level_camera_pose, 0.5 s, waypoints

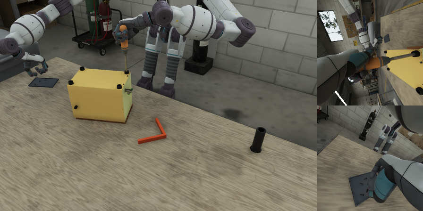R -701 804 1419, 0 100 0, 79 0 62, 2, tips 24 42 134, 27 75 136, 8 54 93. L -197 487 1144, -61 46 -65, 74 3 -67, 0, tips 85 -117 98, 31 -39 88, 7 -40 73. Base. Camera 856, 0 58 81, 100 0 0
R325701605500600500579500562002t500500500i500500500m500500500 L451622536439546435574503433000t500500500i500500500m500500500 B500500500

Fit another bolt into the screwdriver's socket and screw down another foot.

L451622535439546435574503433000t499500501i501499493m500494496
